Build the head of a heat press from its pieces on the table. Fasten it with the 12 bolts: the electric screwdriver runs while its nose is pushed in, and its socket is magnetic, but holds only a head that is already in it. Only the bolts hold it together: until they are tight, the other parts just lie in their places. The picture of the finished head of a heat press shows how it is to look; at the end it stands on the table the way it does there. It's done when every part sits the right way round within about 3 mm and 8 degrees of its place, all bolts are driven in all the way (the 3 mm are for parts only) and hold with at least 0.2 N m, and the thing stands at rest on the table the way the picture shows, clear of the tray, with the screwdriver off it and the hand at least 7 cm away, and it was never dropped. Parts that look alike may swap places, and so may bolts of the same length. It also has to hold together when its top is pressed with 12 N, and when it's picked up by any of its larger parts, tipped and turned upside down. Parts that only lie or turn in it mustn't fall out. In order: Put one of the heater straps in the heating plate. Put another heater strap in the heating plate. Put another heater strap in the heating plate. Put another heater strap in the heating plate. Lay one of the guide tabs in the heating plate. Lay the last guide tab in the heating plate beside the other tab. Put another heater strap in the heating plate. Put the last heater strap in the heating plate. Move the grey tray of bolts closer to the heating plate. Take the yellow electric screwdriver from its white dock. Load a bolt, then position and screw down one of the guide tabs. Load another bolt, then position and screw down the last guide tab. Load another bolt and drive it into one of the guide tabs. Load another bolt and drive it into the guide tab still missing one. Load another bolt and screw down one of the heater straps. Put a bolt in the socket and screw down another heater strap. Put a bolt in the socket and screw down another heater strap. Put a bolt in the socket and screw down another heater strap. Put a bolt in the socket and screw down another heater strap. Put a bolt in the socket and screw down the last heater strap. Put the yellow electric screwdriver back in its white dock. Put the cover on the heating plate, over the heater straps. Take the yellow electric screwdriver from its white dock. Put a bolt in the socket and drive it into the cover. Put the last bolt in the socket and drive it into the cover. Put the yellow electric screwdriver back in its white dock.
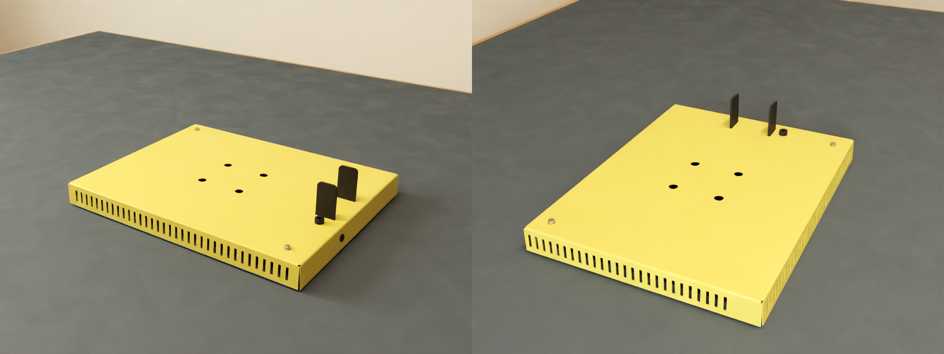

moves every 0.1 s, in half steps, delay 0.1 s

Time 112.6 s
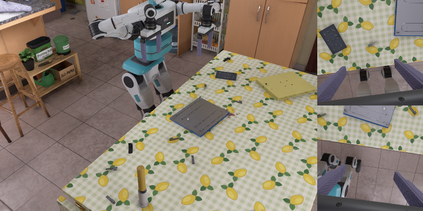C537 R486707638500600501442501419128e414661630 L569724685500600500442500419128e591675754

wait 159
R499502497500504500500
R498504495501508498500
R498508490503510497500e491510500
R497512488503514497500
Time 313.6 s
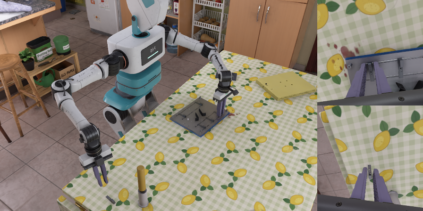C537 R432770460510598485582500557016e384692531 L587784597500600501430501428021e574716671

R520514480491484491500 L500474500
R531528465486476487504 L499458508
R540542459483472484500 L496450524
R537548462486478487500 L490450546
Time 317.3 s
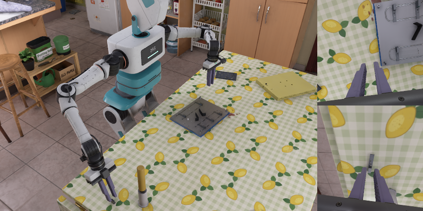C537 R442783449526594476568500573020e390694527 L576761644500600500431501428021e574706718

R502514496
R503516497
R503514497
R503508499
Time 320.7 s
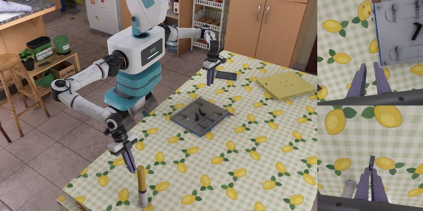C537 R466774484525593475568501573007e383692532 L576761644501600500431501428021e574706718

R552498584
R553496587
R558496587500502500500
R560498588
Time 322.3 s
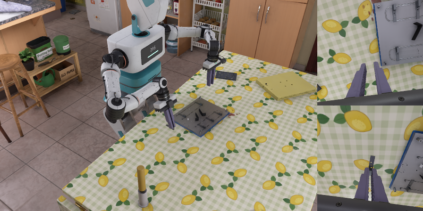C537 R515773558525594475569500572007e447707516 L576761644501600501431501428021e574705718

R551498588
R551498588
R553500587
R558498587
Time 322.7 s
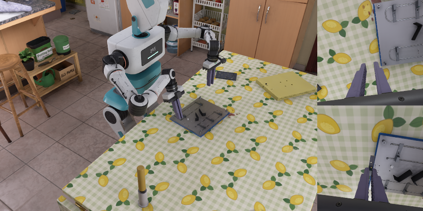C537 R526773577525594475569501572007e472710526 L576761644501600501431501428021e574706718

R558498585e581500573
R555500583
R552500584
R548506578501500498500
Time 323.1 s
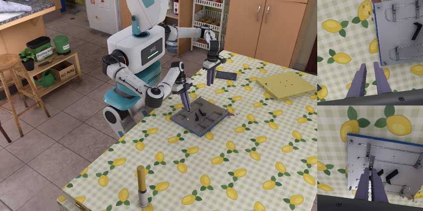C537 R539772596525594475569501572007e490711542 L576761644500600501431501428021e574706718

R540522562
R526538540
R512544518
R505536504
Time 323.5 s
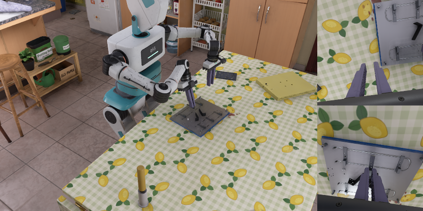C537 R547778608525594475569501572007e499714556 L576761644500600501431501428021e574706718

R501518498
hold
hold
hold
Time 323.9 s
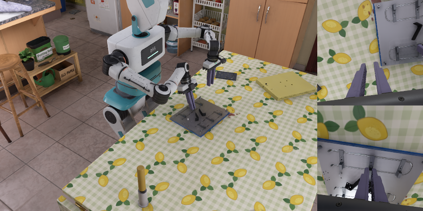C537 R547782608525594475569500572007e499716556 L576761644500600500431501428021e574706718

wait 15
R502504501
R501508503
R501510503
R500508500
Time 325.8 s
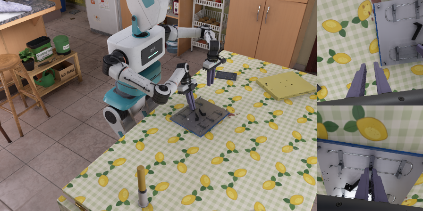C537 R547783608525594475569500572007e499716556 L576761644500600500431501428021e574706718

hold
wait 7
R500502500500500500515
R500502500500500500513
hold
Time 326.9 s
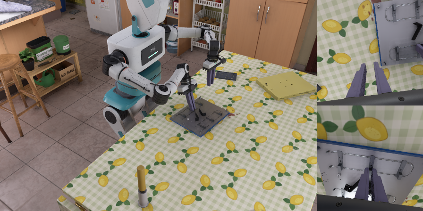C537 R547783608526593475569500572007e499717556 L576761644500600501431501428021e574706718

hold
L502500501500500500506
R500484500 L509502515500496500500
R501466498 L520508533500492500518
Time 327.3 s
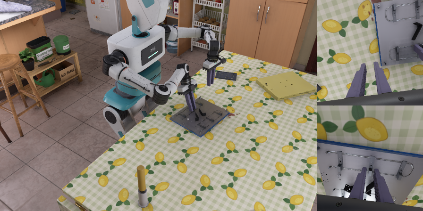C537 R547784608526593475569500572020e498717556 L576761644500600501431501428021e574706718

R494454484501500503500 L532512556500490500500
R482452466502498505500 L544516574500486500514
R468462444504496506500 L549516583500484500500
R455476430507494510500 L551514588500482500513
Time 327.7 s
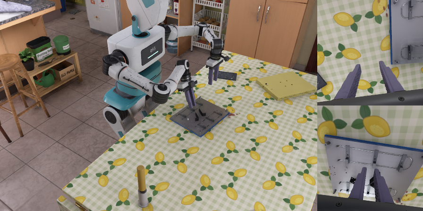C537 R545775604524594476569501573020e497713552 L583763656500600501437501423053e569704729

R447486422506494511500 L553514587500482500500
R445490421506494511500 L554516585500482500513
R445490421506494511500 L555518583500482500500
R446490419506494511500 L557520584501482498513
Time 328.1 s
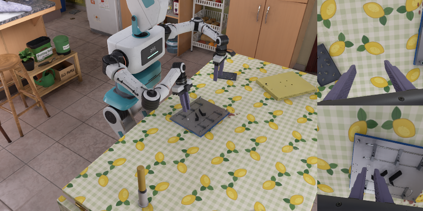C537 R534770588519597482565501576020e484711535 L595767675499600500448500415079e560700741

R448488416506494511500 L556522586501482498500
R450488415506494511500 L551520588501482498514
R452486415507494510500 L550518590503484499500
R450486415509494510500 L554520590503484499508
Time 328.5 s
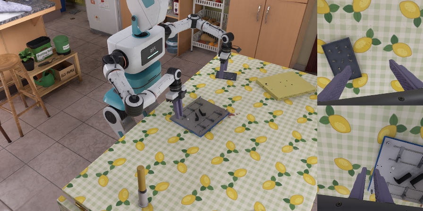C537 R522768570512599488561502579020e465708522 L607771693500600500460500408106e555697747

R450484416509494510500 L547532578500484500500
R451482419507494510500 L537544560500488500500
R452484422506494511500e426476485 L521546536501492498500
R455486425507494510500 L508542512
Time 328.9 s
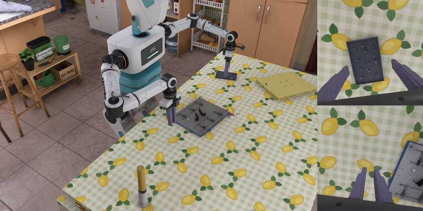C537 R511764552506600495557501582020e444704515 L617778710499600500470499405114e554698748

R463490440506494507500 L502526501
R473494457502496505500 L501510498
R486498476
hold
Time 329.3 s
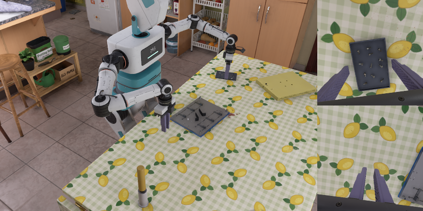C537 R503762539501600499554500584020e432701514 L619784712500600500472500404114e555699747

hold
R500500500
hold
hold
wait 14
